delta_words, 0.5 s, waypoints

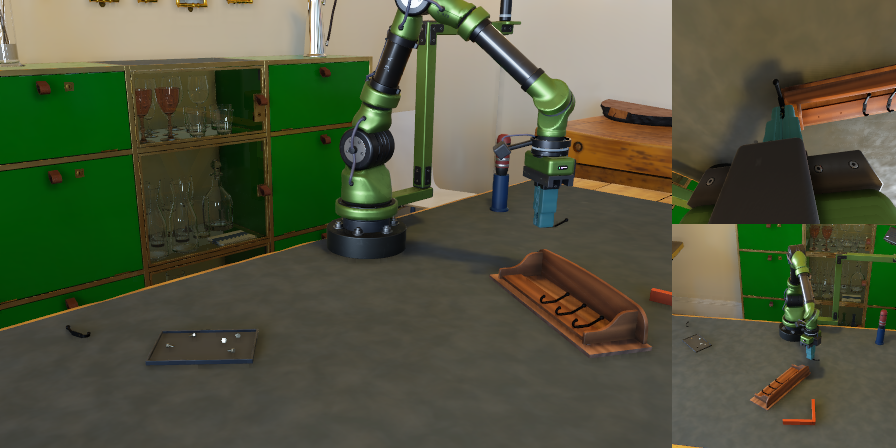R 383 334 1138, 1 100 0, 19 0 -98, 4. Camera 443, 0 29 96, 100 0 0

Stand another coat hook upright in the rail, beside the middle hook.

R left 42 down 24 near 94 ccw 3 close 4
